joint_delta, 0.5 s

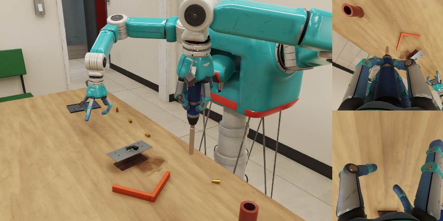R joints 76 67 -86 103 86 -67 -83, 473 -308 834, 6 1 -100, -71 70 -3, 50, tips 0 -38 119, 96 0 108, 0 26 112, -96 0 109. L joints 93 72 -71 98 -64 95 49, 444 272 1062, -11 -15 -98, 99 -1 -11, 24, tips 0 18 123, 19 0 123, 0 -19 123, -18 0 123. Torso joints 407. Base. Camera 860 783 1315, -51 -77 -38, -83 55 1

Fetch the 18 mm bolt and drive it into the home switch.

R442592519392567511133472t500515493i500500500m500485500r500500500 L526332510409532469583485t500470479i460501465m500540464r540501465 B500500500
